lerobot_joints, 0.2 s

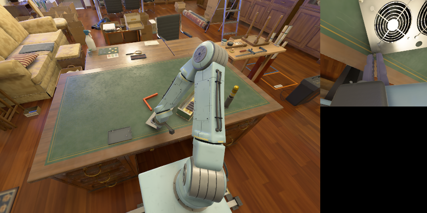R joints 28 52 38 137 -118 28 58, 429 41 805, 12 11 -99, 67 -74 0, 6. Torso joints 540. Base. Camera 14 162 1523, 62 -20 -76, -30 -95 0
{"j1.pos": 28.0, "j2.pos": 52.0, "j3.pos": 38.5, "j4.pos": 136.6, "j5.pos": -118.5, "j6.pos": 27.9, "j7.pos": 58.3, "grip.pos": 8, "t1.pos": 539.5, "forward.pos": 0.0, "left.pos": 0.0, "turn_left.pos": 0.0}

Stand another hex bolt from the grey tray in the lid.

{"j1.pos": 27.9, "j2.pos": 52.5, "j3.pos": 38.5, "j4.pos": 136.3, "j5.pos": -118.9, "j6.pos": 28.1, "j7.pos": 58.5, "grip.pos": 0, "t1.pos": 539.5, "forward.pos": 0.0, "left.pos": -0.1, "turn_left.pos": 0.0}
